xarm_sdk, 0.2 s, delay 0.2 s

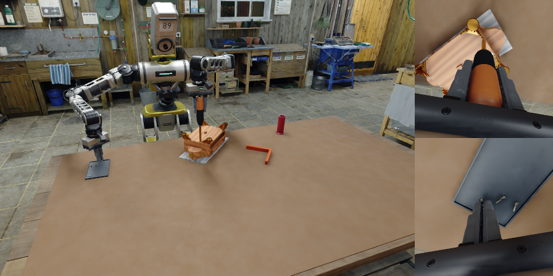R 450 -386 788, 0 0 -100, 68 -74 0, 2. L 530 89 1010, 0 0 -100, 1 -100 0, 33. Base. Camera 1610 -195 1407, -86 25 -44, 29 96 0
right.set_servo_cartesian([450.4, -386.4, 788.1, 180.0, 0.0, 42.7])
right.set_gripper_position(14)
left.set_servo_cartesian([530.4, 89.2, 1009.8, -179.9, -0.2, 0.4])
left.set_gripper_position(257)
base.move(0.0, 0.0, 0.0)

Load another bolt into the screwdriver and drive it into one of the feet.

right.set_servo_cartesian([450.9, -386.3, 787.6, 180.0, 0.1, 42.7])
right.set_gripper_position(0)
left.set_servo_cartesian([530.5, 89.3, 1002.8, -180.1, -0.1, 0.0])
left.set_gripper_position(3)
base.move(0.1, 0.0, 0.0)
